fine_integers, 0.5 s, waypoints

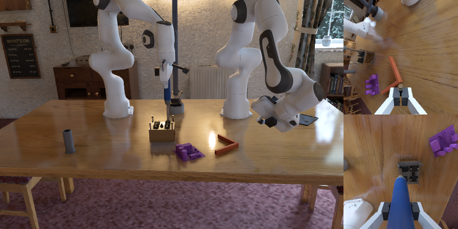R 359 -4 263, -2 0 -100, 100 0 -2, 32. L 472 422 122, -51 -60 -61, -11 75 -65, 3. Camera 1678 177 585, -93 -12 -34, -11 99 -4
35877,-380,26307,-22126,-22168,220,3211,47168,42216,12160,-1087,-24212,9403,284

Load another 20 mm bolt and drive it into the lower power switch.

35859,-421,25937,-22163,-22169,104,0,44873,32284,13734,2609,-21617,9079,0
